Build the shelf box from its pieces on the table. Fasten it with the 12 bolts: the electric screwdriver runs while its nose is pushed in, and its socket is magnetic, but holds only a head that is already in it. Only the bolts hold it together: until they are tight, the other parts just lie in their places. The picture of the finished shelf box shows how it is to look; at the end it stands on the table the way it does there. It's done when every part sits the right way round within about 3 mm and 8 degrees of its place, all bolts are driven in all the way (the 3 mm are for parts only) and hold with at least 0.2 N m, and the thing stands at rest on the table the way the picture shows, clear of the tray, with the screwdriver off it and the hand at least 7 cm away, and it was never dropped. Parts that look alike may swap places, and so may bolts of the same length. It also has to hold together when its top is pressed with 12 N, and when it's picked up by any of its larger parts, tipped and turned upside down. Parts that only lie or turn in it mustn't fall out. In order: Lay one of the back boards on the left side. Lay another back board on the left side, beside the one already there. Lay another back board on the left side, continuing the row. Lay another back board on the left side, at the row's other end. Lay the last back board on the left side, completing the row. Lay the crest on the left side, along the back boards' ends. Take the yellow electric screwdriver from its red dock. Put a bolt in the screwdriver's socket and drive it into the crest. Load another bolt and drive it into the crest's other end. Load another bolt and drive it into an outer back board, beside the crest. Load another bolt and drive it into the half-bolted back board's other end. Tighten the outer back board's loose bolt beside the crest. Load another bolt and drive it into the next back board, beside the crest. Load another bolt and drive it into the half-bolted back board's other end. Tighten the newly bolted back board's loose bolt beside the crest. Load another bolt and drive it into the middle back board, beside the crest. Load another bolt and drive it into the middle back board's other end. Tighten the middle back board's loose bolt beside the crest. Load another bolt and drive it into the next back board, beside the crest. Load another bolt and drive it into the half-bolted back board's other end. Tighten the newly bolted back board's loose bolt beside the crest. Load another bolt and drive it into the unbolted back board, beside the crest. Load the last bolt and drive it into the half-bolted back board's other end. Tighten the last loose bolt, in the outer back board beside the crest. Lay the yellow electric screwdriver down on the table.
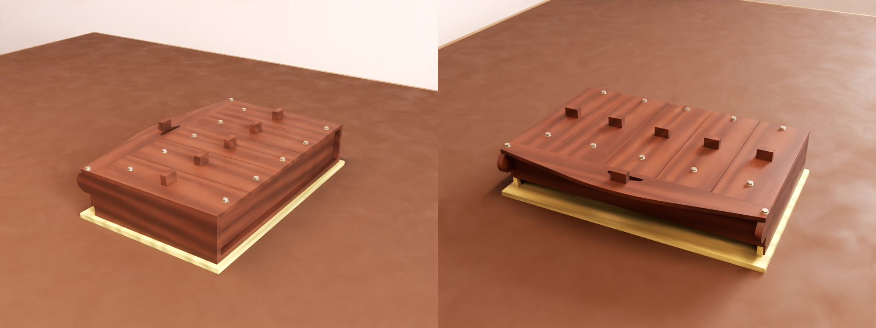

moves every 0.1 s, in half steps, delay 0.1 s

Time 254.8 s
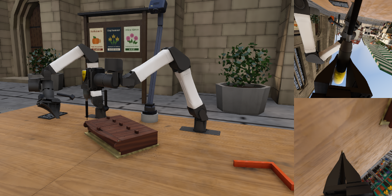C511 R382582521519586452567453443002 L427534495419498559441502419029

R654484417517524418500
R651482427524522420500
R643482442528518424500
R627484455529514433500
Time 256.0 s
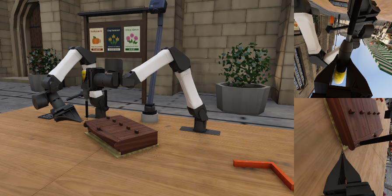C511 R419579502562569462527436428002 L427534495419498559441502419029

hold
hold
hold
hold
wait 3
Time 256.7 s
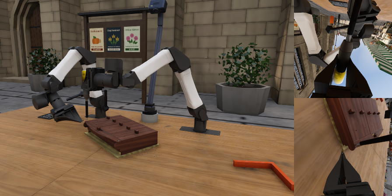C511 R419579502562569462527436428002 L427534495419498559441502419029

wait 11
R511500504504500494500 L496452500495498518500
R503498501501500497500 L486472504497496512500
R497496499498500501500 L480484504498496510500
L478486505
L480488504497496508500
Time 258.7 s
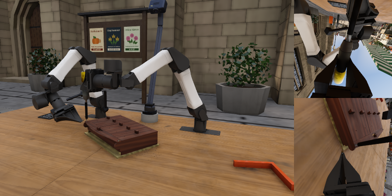C511 R419579502562569462527436428002 L425536496418498557443503418029

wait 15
L487482501
L489488496498498510500
L490492493497500508500
L490494491
L488498492498500505500
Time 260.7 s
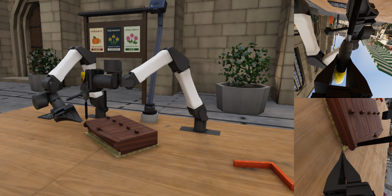C511 R419579502562569462527436428002 L425536496418499557443503418029

L489502494498500505500
L490506498499500503500
L493520499501500497500
L497530497503500492500
L502536495506502489500
L504538494507504486500
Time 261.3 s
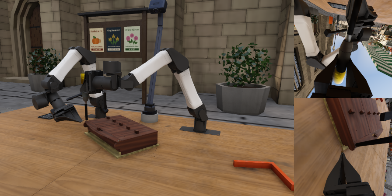C511 R419579502562569462527436428002 L425538495418499557443504418029

L505538496
L505538496
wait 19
L498532496504500489500
L498544496505498487500
L504588500509498472500
L511634504516498456500
L520668511521500443500
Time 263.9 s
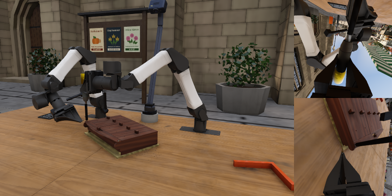C511 R419579502562569462527436428002 L425539495418500558443504418029

L525690513526500434500
L527688512526500434500
L529684511
hold
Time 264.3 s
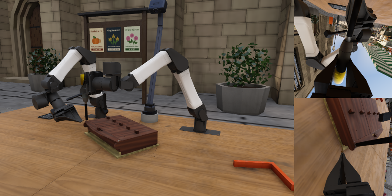C511 R419579502562569462527436428002 L425540496418501558442506418029

hold
L529682511
hold
hold
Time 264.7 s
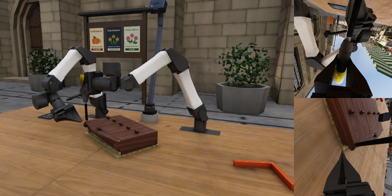C511 R419579502562569462527436428002 L425541496418501558442506418029

L529682511
L529682511524500435500
hold
hold
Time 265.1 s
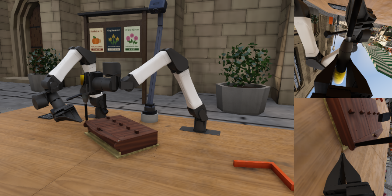C511 R419579502562569462527436428002 L425541496418501558442506419029

hold
hold
L528680509
hold
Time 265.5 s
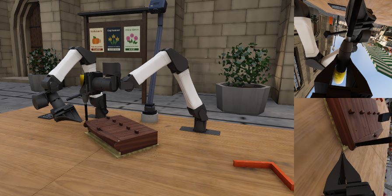C511 R419579502562569462527436428002 L425541496418501558442506419029

hold
L529680511
hold
L529680511
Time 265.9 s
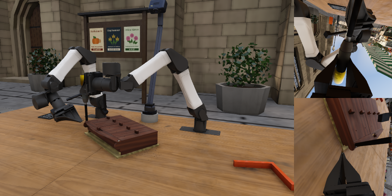C511 R419579502562569462527436428002 L425541496418501558442506419029

hold
hold
L529682511
hold
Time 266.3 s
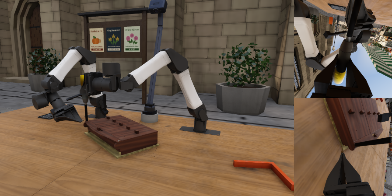C511 R419579502562569462527436428002 L425541496418501558442506419029

hold
hold
hold
hold
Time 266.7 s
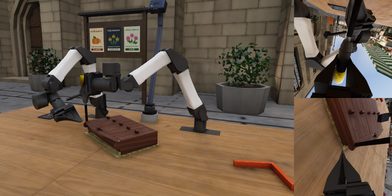C511 R419579502562569462527436428002 L425541496418501558442506419029

hold
hold
hold
hold
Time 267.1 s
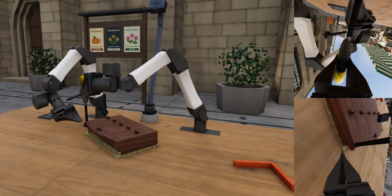C511 R419579502562569462527436428002 L425542496418501558443507418029

hold
hold
hold
hold
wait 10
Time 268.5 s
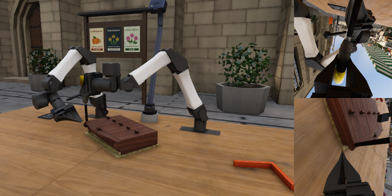C511 R419579502562569462527436428002 L425542496418501558443507418029

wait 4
L526650508520500445500
L512576503509500472500
L504502500501498497500
L506444504494496516500
L507410506490494526500
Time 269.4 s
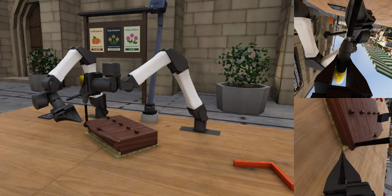C511 R419579502562569462527436428002 L425541495418501557443506418029

L507414506490492526500
L506410504491492528500
L505396502488494532500
L505380502487496536500
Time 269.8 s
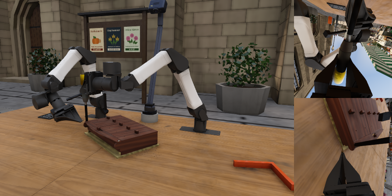C511 R419579502562569462527436428002 L425539495417500556444505417029

L505360502484498542500
L508344503481498547500
L509336505481498552500
L511330504
L511326504480498555500
L511322504479498557500
L511318506
L511320506479498557500
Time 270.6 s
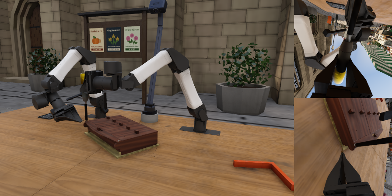C511 R419579502562569462527436428002 L425536495417497555445503417029

L511338506
L509360505484498544500
hold
L511388504
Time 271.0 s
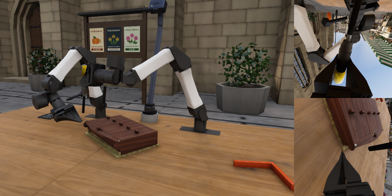C511 R419579502562569462527436428002 L425528495417492555445495417029

L514396507489500529500
L519404509489502525500
L523412512491502519500
L525416513492502517500
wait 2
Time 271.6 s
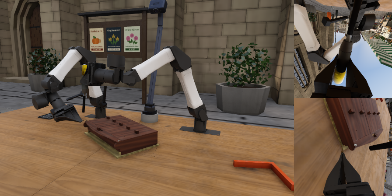C511 R419579502562569462527436428002 L426528495417492556445495417029

hold
L517428508
hold
hold
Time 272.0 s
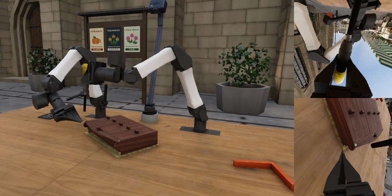C511 R419579502562569462527436428002 L427527496417493556445496417029

L515428509
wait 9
R498496496500502500500 L513428505492500521500
R493488488502516495500 L503430488497490523500
R485478476506532489500 L494432466505478526500
R469468464513556481500 L482434440514464531500
R452456451517576473500 L476438416524450535500
R432442445521594463500 L480434395533442540500
